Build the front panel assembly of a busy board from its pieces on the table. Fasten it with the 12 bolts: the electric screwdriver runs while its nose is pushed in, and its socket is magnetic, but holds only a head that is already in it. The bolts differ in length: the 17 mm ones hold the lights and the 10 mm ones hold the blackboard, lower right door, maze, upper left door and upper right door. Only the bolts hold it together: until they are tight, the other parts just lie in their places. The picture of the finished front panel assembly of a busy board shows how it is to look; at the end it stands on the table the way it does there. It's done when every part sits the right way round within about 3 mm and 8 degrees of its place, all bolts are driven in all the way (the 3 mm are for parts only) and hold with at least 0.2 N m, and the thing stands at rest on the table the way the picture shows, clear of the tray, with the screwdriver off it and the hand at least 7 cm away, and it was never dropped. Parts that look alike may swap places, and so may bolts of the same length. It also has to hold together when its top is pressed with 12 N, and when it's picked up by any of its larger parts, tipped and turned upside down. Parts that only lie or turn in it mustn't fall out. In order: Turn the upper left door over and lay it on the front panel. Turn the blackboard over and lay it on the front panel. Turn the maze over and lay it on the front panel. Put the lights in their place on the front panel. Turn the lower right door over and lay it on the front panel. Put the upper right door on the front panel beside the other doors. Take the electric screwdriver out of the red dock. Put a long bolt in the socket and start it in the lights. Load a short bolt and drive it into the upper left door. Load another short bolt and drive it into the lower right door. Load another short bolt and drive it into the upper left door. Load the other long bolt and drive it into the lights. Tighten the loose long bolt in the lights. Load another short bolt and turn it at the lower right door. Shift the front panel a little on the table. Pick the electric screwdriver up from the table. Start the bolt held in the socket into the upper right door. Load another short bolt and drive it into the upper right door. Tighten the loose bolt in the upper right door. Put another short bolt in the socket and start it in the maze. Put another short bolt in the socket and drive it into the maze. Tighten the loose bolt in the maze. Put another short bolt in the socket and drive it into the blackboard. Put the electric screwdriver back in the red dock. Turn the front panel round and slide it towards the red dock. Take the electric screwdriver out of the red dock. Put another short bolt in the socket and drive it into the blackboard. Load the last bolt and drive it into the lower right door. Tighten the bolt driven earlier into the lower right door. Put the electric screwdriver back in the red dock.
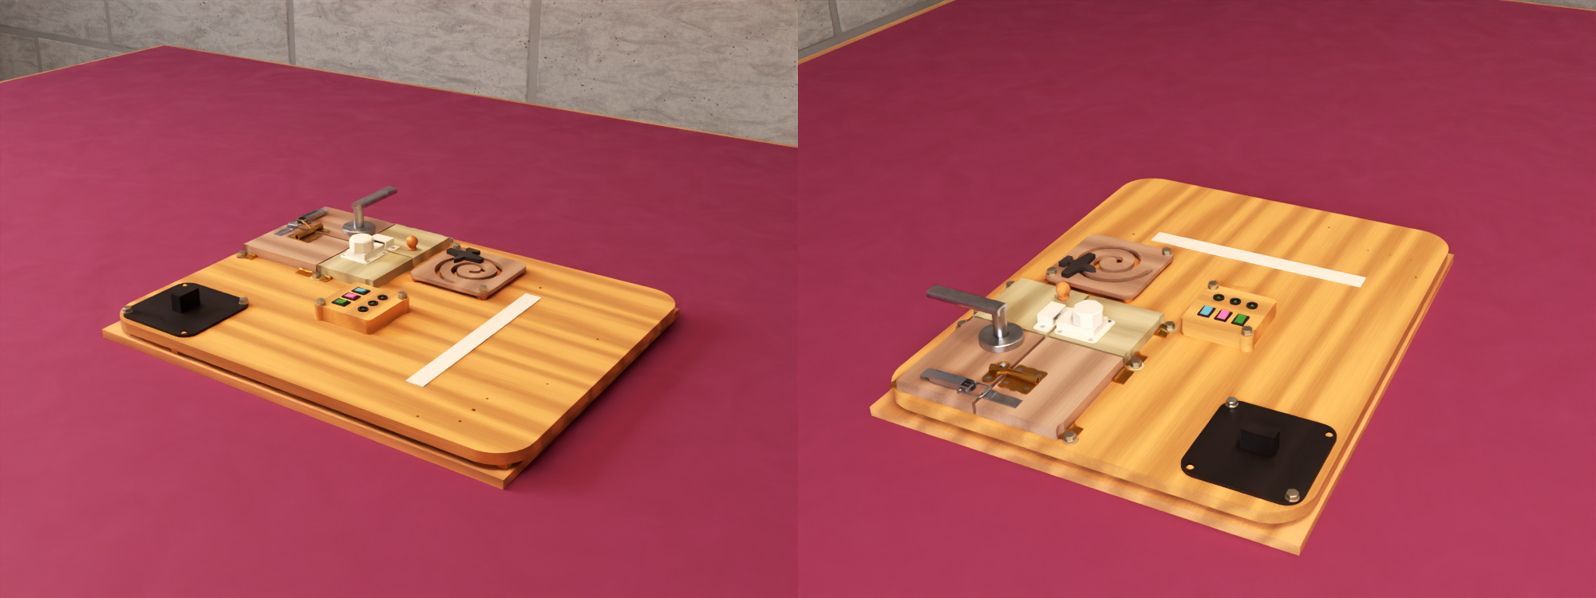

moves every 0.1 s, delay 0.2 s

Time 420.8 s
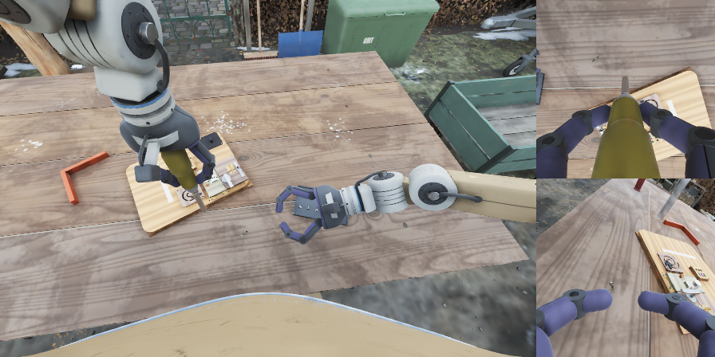C557 R504621300407537492477460589021t500481630i500518631e613568280 L463581302499600499401498485022t500519646i500481646e411495291 E500557

R520501499517474483500t500491503i500512506 L456497499501514501500e468495477
R519500499516474483500t500493504i500511508 L462497499500512501500
R519501499515473484500t500490511i500511511 L474498499500509501500e483500487
R520500499514472484500t500492509i500508509 L484498500500505501500
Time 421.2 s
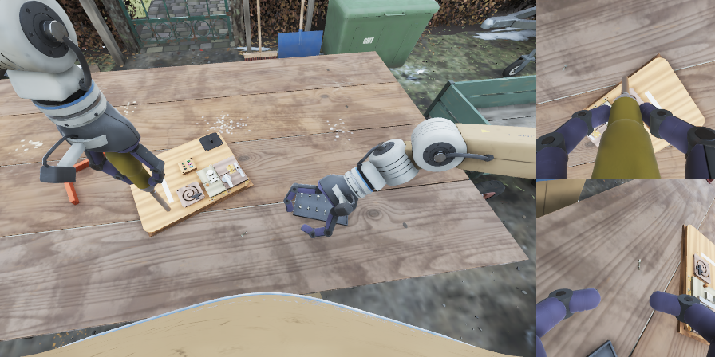C557 R515622300429566476435450557043t500470631i500529632e609553289 L441581303499600500401498511022t500519646i500481646e394495283 E500557

R520500499513472484500t500490510i500509508 L494498500500502501500
R520500498512471485500t500497504i500504504 L499498499t500469484
R520501498510470485500t500490503i500509502
R519502498509470484500t500496501i500502501e458475513
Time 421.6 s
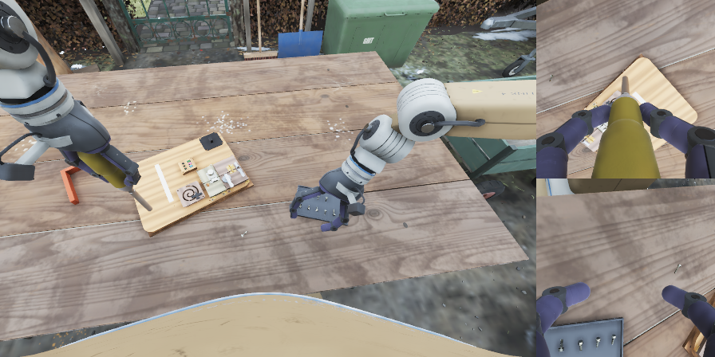C557 R524623299457585469410460516069t500458643i500543645e600541298 L433581303498600500402498520022t500519646i500481646e388495279 E500557

R519502498508470484500t500487500i500511500 Le501500501
R519501497506470485500t500491500
R518500498505472486500t500489500i500511500
R516502497504477488500t500496500i500505500
